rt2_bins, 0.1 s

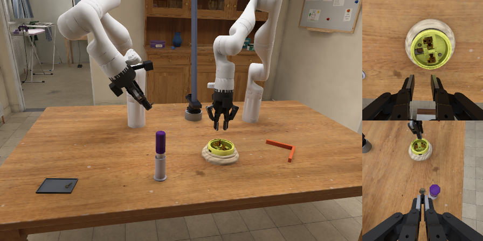R 538 -315 292, -20 56 -80, 98 19 -11, 4. L 451 -5 160, 11 -1 -99, -4 100 -2, 30. Camera 1357 -371 578, -90 20 -39, 20 98 4

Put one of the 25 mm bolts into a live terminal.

0 127 145 125 137 126 145 250 128 119 142 128 116 108 188
